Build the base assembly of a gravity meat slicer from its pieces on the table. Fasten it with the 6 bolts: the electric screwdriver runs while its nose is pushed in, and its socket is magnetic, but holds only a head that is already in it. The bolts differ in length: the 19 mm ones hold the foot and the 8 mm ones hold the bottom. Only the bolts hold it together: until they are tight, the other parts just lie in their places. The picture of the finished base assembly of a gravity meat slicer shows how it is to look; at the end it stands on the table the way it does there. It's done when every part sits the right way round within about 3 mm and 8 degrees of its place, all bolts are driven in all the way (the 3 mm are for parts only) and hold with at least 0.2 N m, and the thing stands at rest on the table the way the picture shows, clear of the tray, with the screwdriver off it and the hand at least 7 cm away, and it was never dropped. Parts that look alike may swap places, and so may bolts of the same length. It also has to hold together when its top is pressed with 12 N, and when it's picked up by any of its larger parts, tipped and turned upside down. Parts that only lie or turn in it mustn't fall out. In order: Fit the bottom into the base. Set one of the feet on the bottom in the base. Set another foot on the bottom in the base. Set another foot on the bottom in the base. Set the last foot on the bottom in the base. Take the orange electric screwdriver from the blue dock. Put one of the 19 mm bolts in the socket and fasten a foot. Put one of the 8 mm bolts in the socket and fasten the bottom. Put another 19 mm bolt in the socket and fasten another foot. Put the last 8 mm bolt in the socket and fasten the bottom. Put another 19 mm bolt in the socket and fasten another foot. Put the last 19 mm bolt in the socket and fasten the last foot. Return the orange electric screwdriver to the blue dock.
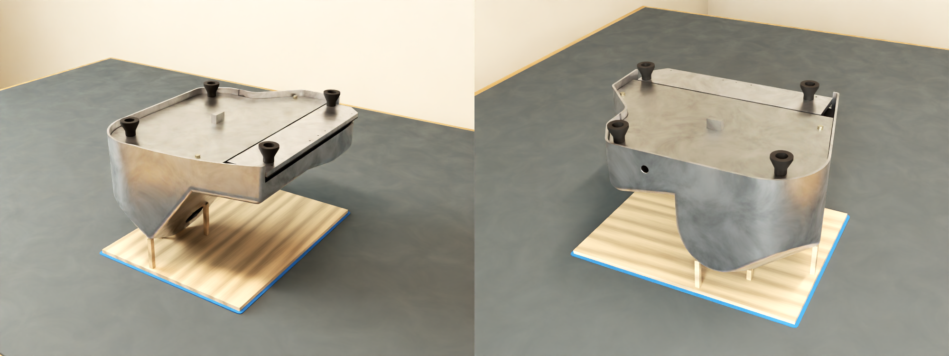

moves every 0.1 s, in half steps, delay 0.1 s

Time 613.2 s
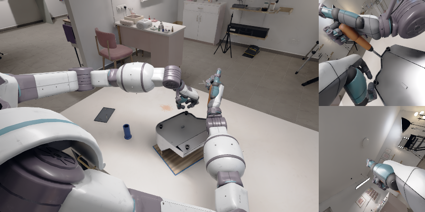C539 R557623451441473576580466550000t585617598i532556590m507557587e551645288 L539666447486597518405491471003t524459633i527425635m509446592e408618446

L552532571474540506500
L552532569474538504500
L548530561476534503500
L539524552482528503500
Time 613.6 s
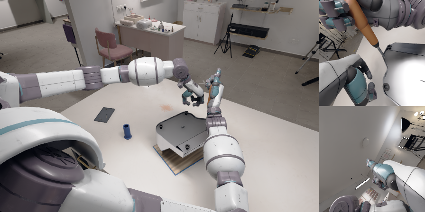C539 R557623451441473576580466550000t585617598i532556590m507557587e551645288 L549672459484599506401484497003t524459633i527425635m509446592e420614443

L535518540486522503500
L524514527490516501500
L517508515494510500500
L508504507
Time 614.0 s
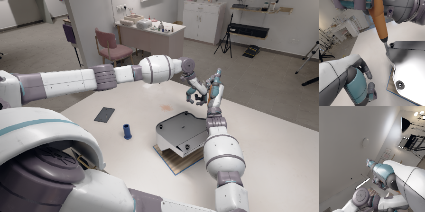C539 R557623451441472576580466550000t585617598i532556590m507557587e551645288 L556677469482598496403483517003t524459633i527425635m509446592e438610434

L502500502502502500500
hold
hold
L500500500
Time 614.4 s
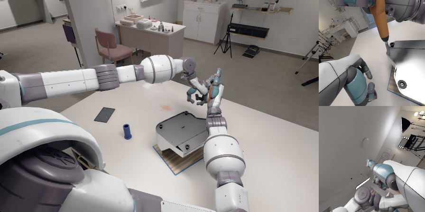C539 R557623451441473576580466550000t585617598i532556590m507557587e551645288 L557677469481598496403482519003t524459633i527425635m509446592e442608432

hold
hold
hold
hold
hold
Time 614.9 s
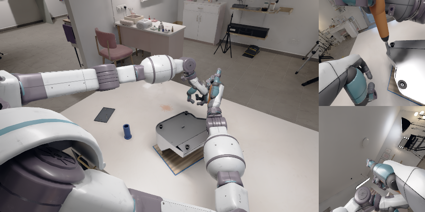C539 R557623451441472576580466550000t585617598i532556590m507557587e551645288 L557677469481598497403482519003t524459633i527425635m509446592e442608432

hold
hold
hold
hold
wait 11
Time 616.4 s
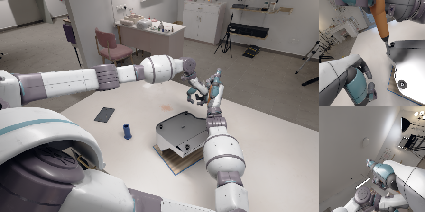C539 R557623451441472576580466550000t585617598i532556590m507557587e551645288 L557677469481598497403482519003t524459633i527425635m509446592e442608432

hold
hold
hold
hold
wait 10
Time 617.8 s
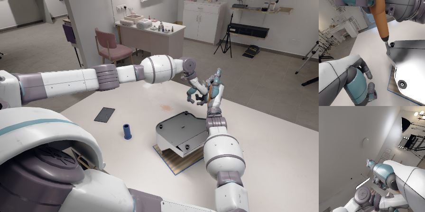C539 R557623451441472576580466550000t585617598i532556590m507557587e551645288 L557677469481598497403482519003t524459633i527425635m509446592e442608432

hold
hold
hold
hold
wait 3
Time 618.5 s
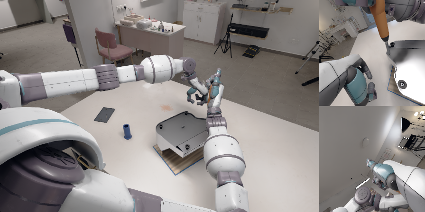C539 R557623451441472576580466550000t585617598i532556590m507557587e551645288 L557677469481598497403482519003t524459633i527425635m509446592e442608432

hold
hold
hold
hold
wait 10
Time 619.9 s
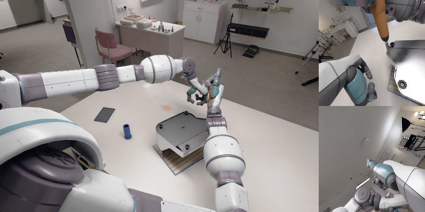C539 R557623451441473576580466550000t585617598i532556590m507557587e551645288 L557677469481598497403482519003t524459633i527425635m509446592e442608432

hold
hold
hold
hold
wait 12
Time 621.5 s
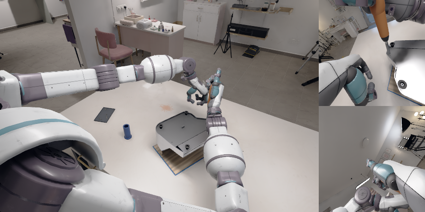C539 R557623451441472576580466550000t585617598i532556590m507557587e551645288 L557677469481598497403482519003t524459633i527425635m509446592e442608432

hold
hold
hold
hold
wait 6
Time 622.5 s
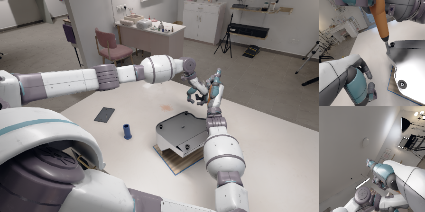C539 R557623451441472576580466550000t585617598i532556590m507557587e551645288 L557677469481598497403482519003t524459633i527425635m509446592e442608432

hold
hold
hold
hold
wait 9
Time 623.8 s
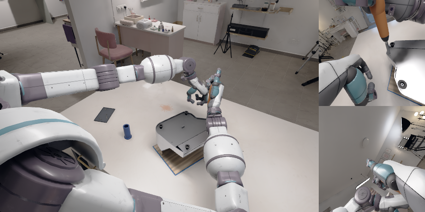C539 R557623451441472576580466550000t585617598i532556590m507557587e551645288 L557677469481598497403482519003t524459633i527425635m509446592e442608432

R500502500
R498508498
R498508498
R500504500
R500500502
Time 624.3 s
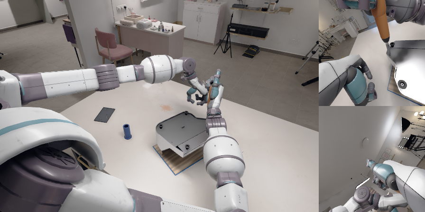C539 R557624451441472576580466550000t585617598i532556590m507557587e551645288 L557677469481598497403482519003t524459633i527425635m509446592e442608432

R498500500
hold
R500500498
hold
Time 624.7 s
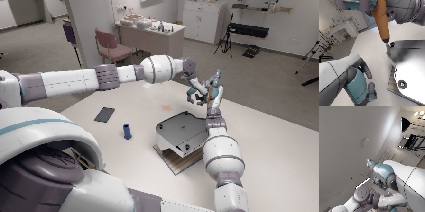C539 R557625451441473576580466550000t585617598i532556590m507557587e551645288 L557677469481598497403482519003t524459633i527425635m509446592e442608432

R500500502
R500500502
R498500500
R498500498
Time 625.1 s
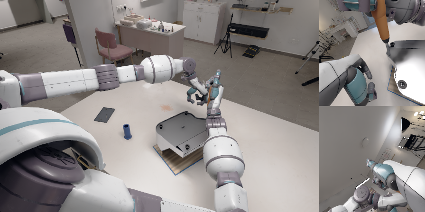C539 R557625451441472576580466550000t585617598i532556590m507557587e551645288 L557677469481598497403482519003t524459633i527425635m509446592e442608432

R500500498
hold
R500500502
hold
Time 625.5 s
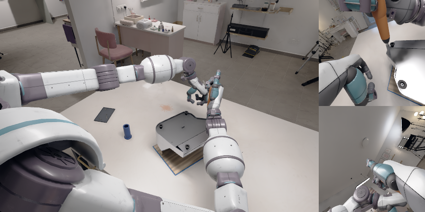C539 R557625451441472576580466550000t585617598i532556590m507557587e551645288 L557677469481598497403482519003t524459633i527425635m509446592e442608432

R498500500
R498500498
hold
R500500500
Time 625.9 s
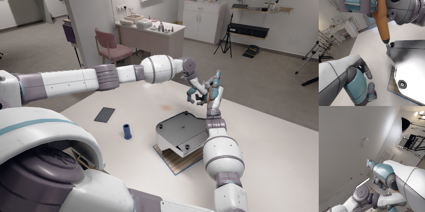C539 R557625451441473576580466550000t585617598i532556590m507557587e551645288 L557677469481598497403482519003t524459633i527425635m509446592e442608432

hold
hold
hold
hold
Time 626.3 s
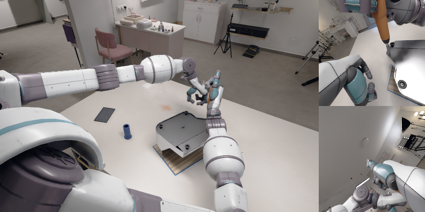C539 R557626451441473576580466550000t585617598i532556590m507557587e551645288 L557677469481598497403482519003t524459633i527425635m509446592e442608432

Re490512503
hold
hold
hold
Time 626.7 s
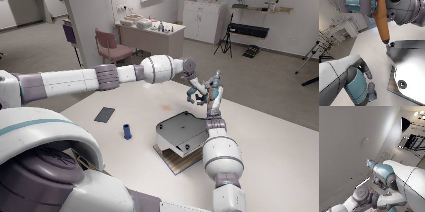C539 R557626451441473576579466550000t585617598i532556590m507557587e549647288 L557677469481598497403482519003t524459633i527425635m509446592e442608432

hold
hold
hold
hold
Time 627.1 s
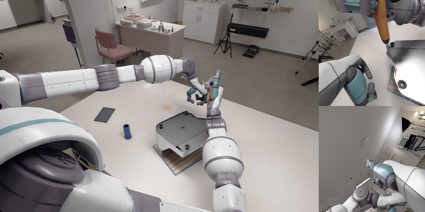C539 R557626451441473576580466550000t585617598i532556590m507557587e549647288 L557677469481598497403482519003t524459633i527425635m509446592e442608432

hold
hold
hold
hold
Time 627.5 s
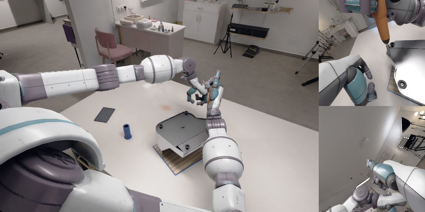C539 R557626451441473576580466550000t585617598i532556590m507557587e549647288 L557677469481598497403482519003t524459633i527425635m509446592e442608432

hold
R500500500500500500500
hold
Ri500500496
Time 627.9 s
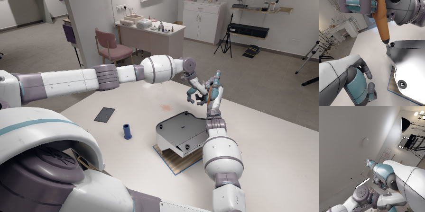C539 R557626451441473576580466550000t585617598i532556590m507557587e549647288 L557677469481598497403482519003t524459633i527425635m509446592e442608432

hold
hold
hold
hold
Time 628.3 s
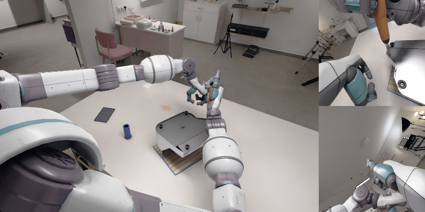C539 R557626451441473576580466550000t585617598i532556590m507557587e549647288 L557677469481598497403482519003t524459633i527425635m509446592e442608432

hold
hold
hold
hold
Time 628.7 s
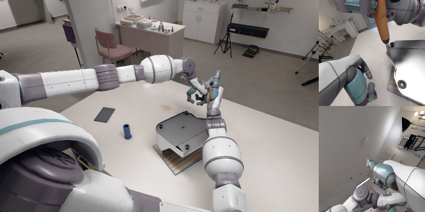C539 R557626451441473576579466550000t585617598i532556590m507557587e549647288 L557677469481598497403482519003t524459633i527425635m509446592e442608432

hold
hold
hold
hold
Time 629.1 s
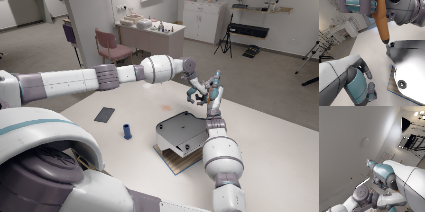C539 R557626451441473576579466550000t585617598i532556590m507557587e549647288 L557677469481598497403482519003t524459633i527425635m509446592e442608432

hold
hold
hold
hold
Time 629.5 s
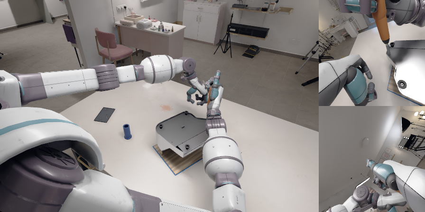C539 R557626451441473576579466550000t585617598i532556590m507557587e549647288 L557677469481598497403482519003t524459633i527425635m509446592e442608432

hold
hold
hold
hold
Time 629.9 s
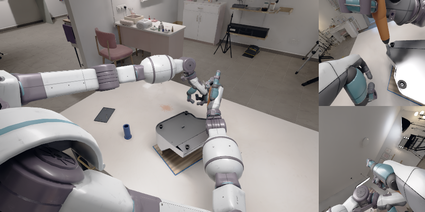C539 R557626451441473576579466550000t585617598i532556590m507557587e549647288 L557677469481598497403482519003t524459633i527425635m509446592e442608432

hold
hold
hold
R500502500
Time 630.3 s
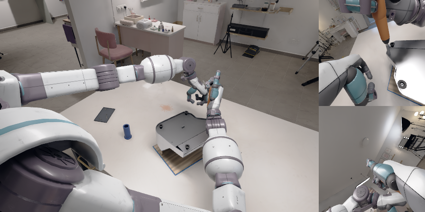C539 R557626451441473576579466550000t585617598i532556590m507557587e549647288 L557677469481598497403482519003t524459633i527425635m509446592e442608432

R500506500
R500508500
R500508500
R500508500
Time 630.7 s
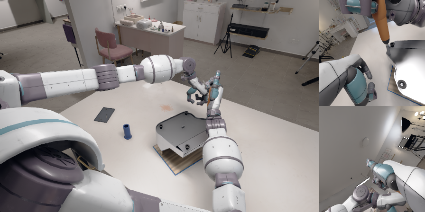C539 R557626451441473576579465550000t585617598i532556590m507557587e549647288 L557677469481598497403482519003t524459633i527425635m509446592e442608432

R500508500
R500510500
hold
R502508500
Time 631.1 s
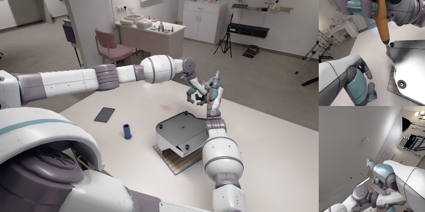C539 R556627451440474576579465550000t585617598i532556590m507557587e549647288 L557677469481598497403482519003t524459633i527425635m509446592e442608432

R502508500
R502510500
hold
hold
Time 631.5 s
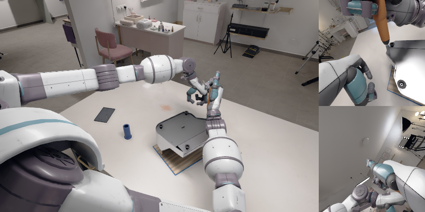C539 R556627451440474576579465550000t585617598i532556590m507557587e549647288 L557677469481598497403482519003t524459633i527425635m509446592e442608432

hold
R502510500
hold
hold
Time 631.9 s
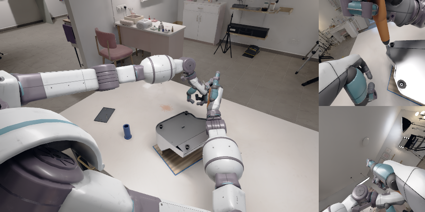C539 R556627451440474576579465550000t585617598i532556590m507557587e549647288 L557677469481598497403482519003t524459633i527425635m509446592e442608432

hold
R502510500
hold
hold
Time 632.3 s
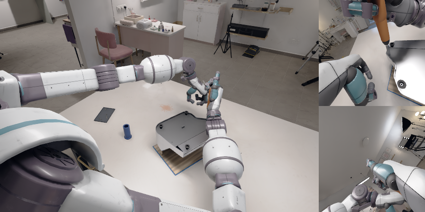C539 R556627451440474576579465550000t585617598i532556590m507557587e549647288 L557677469481598497403482519003t524459633i527425635m509446592e442608432

R502510500502500504500
hold
hold
R500512500502500504500
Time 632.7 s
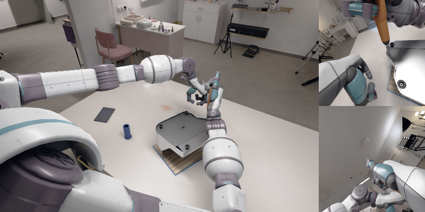C539 R557627451440474576579465550000t585617598i532556590m507557587e549647288 L557677469482598497403482519003t524459633i527425635m509446592e442608432

hold
R502510500
hold
R502510502
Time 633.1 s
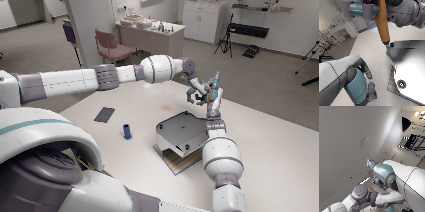C539 R556628451440474576579465550000t585617598i532556590m507557587e549647288 L557677469482598497403482519003t524459633i527425635m509446592e442608432

hold
R502512500
hold
hold
